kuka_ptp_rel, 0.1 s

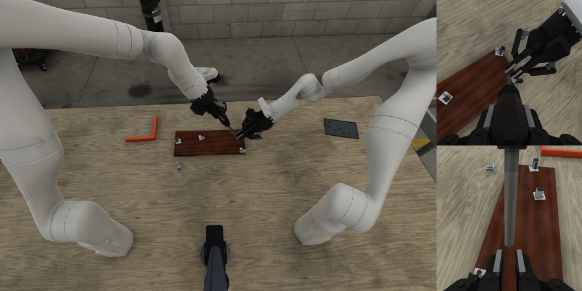R joints -32 58 -43 110 -23 35 122, 441 -132 77, -13 75 -65, 99 17 -1, 13. L joints 4 26 -41 103 -1 36 -5, 423 -31 230, 8 -45 -89, -56 -76 33, 28. Camera -90 -4 813, 55 -3 -84, -5 -100 0

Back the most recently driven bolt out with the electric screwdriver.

L: GRIP(0.3)
